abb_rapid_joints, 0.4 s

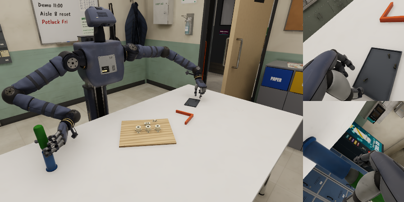R joints -4 70 -38 123 -35 -94 21, 400 -518 125, 6 -100 -7, 100 6 -4, 96, tips 15 -12 123, 21 105 124, 4 106 126, -12 107 122, -29 104 102. L joints 50 85 -81 59 153 -51 -76, 434 619 48, 0 -18 -98, -93 36 -7, 29, tips 15 -16 124, 15 -77 125, 6 -44 74, -10 -40 66, -21 -39 60. Torso joints 661. Camera 1186 -616 624, -66 63 -41, 69 73 0
T_ROB_R: MoveAbsJ [-3.6,69.9,-37.6,123.0,-35.1,-94.3,20.8], vmax, fine, tool0;
T_ROB_R: g_MoveTo 96.0;
T_ROB_R: Set_thumb [14.7,-12.3,122.9];
T_ROB_R: Set_index [20.8,105.5,124.3];
T_ROB_R: Set_middle [3.8,105.9,125.8];
T_ROB_R: Set_ring [-12.1,107.0,122.0];
T_ROB_R: Set_little [-28.5,104.2,102.3];
T_ROB_L: MoveAbsJ [50.0,84.6,-80.9,58.6,153.3,-51.3,-76.1], vmax, fine, tool0;
T_ROB_L: g_MoveTo 29.4;
T_ROB_L: Set_thumb [14.8,-16.2,124.5];
T_ROB_L: Set_index [15.3,-77.4,125.2];
T_ROB_L: Set_middle [6.5,-43.7,74.0];
T_ROB_L: Set_ring [-9.8,-40.2,65.8];
T_ROB_L: Set_little [-21.1,-39.5,59.7];
Set_torso [660.9];

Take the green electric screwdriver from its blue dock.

T_ROB_R: MoveAbsJ [-6.3,75.4,-35.6,120.1,-31.7,-89.9,26.6], vmax, fine, tool0;
T_ROB_R: Set_thumb [14.8,-12.4,122.8];
T_ROB_R: Set_index [20.9,105.7,124.3];
T_ROB_R: Set_middle [3.9,106.1,125.7];
T_ROB_R: Set_ring [-12.0,106.4,121.8];
T_ROB_R: Set_little [-28.4,104.6,102.5];
T_ROB_L: g_MoveTo 29.5;
T_ROB_L: Set_thumb [14.9,-16.0,124.5];
T_ROB_L: Set_middle [6.5,-43.7,74.1];
T_ROB_L: Set_ring [-9.8,-40.2,65.9];
T_ROB_L: Set_little [-21.0,-39.5,59.8];
